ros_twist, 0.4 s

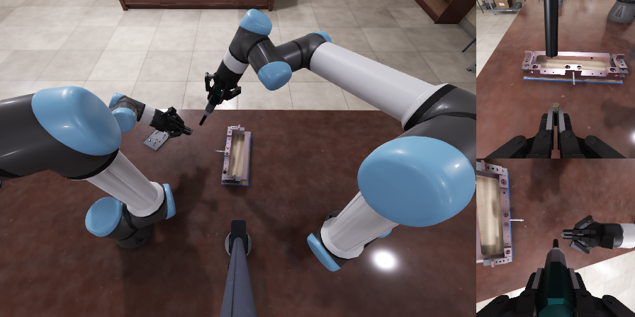R 459 85 328, 1 46 -89, 1 89 46, 29. L 457 235 133, 0 -80 -60, -100 0 -1, 4. Camera -94 1 847, 50 0 -87, 1 -100 0

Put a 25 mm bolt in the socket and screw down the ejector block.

right_twist: {linear: {x: 0.002, y: 0.062, z: -0.055}, angular: {x: 0.02, y: 0.03, z: 0.03}}
right_gripper: {position: 0.019}
left_twist: {linear: {x: 0.000, y: 0.000, z: 0.000}, angular: {x: 0.00, y: 0.00, z: 0.00}}
left_gripper: {position: 0.000}
